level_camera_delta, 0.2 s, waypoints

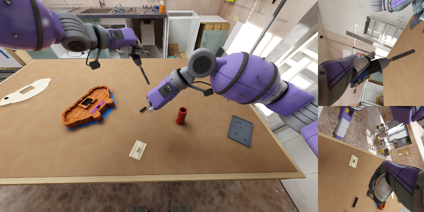R -16 328 278, -29 86 43, -76 7 -65, 0, tips 18 40 107, 19 52 108, 7 45 63, -10 43 56. L -101 208 477, 16 72 68, -91 38 -18, 0, tips 64 -96 79, 21 -43 85, 5 -38 77, -11 -32 65. Base. Head 0 50. Camera 1253, 0 77 64, 100 0 0

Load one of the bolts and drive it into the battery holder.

R485494523503506503500t502515491i503485489m500500500r500500501 L507512507494507492501t500500501i501501495m500499494r500498496 B500500500
